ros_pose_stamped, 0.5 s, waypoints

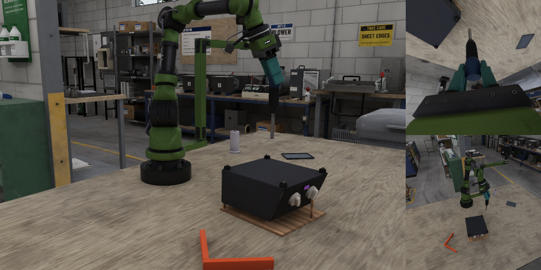R 332 114 334, 27 30 -91, -74 67 0, 34. Camera 821 -805 378, -62 76 -20, 77 64 0
pose: {position: {x: 0.3318, y: 0.1139, z: 0.3338}, orientation: {x: -0.394, y: 0.895, z: 0.084, w: 0.189}}
gripper: {position: 0.0343}

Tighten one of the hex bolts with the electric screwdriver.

pose: {position: {x: 0.3466, y: 0.0689, z: 0.3248}, orientation: {x: -0.278, y: 0.938, z: 0.060, w: 0.198}}
gripper: {position: 0.0009}
